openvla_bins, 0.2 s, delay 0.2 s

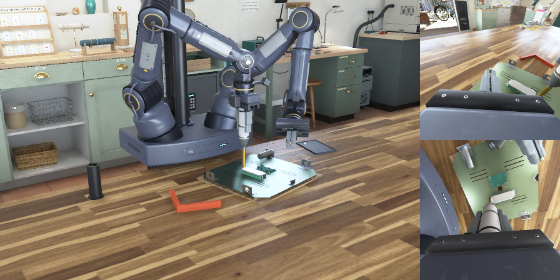R 113 -42 1551, 3 95 31, 53 25 -81, 35. L 265 14 1535, -21 59 -78, -97 -4 23, 2. Base. Camera 614, -2 -95 -31

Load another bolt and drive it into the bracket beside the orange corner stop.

130 108 121 128 128 128 0 128 128 128 128 128 128 0 128 128 128
